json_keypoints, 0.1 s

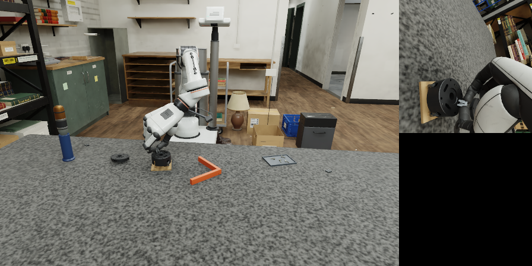R 681 -25 56, -20 -40 -89, 84 -55 5, 0, tips 26 51 154, 26 80 156, 9 64 89, -14 61 79, -31 60 72. Base. Camera 1567 256 487, -92 -11 -36, -12 99 1
{"arm": {"points": [706.0, 22.5, 163.0, 673.1, -19.6, 55.1, 689.8, -30.5, 56.1], "thumb": [25.6, 51.2, 153.8], "index": [25.9, 80.2, 155.7], "middle": [9.1, 63.8, 89.0], "ring": [-14.0, 61.0, 79.4], "little": [-31.1, 59.7, 72.1]}, "base": [0.0, 0.0, 0.000]}

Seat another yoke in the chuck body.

{"arm": {"points": [706.5, 20.2, 161.0, 673.4, -22.0, 53.1, 690.1, -32.9, 54.1], "thumb": [28.0, 64.7, 147.9], "index": [28.7, 66.7, 148.4], "middle": [9.1, 63.9, 89.1], "ring": [-14.2, 61.4, 79.1], "little": [-30.3, 59.3, 72.1]}, "base": [-0.1, 0.0, 0.000]}
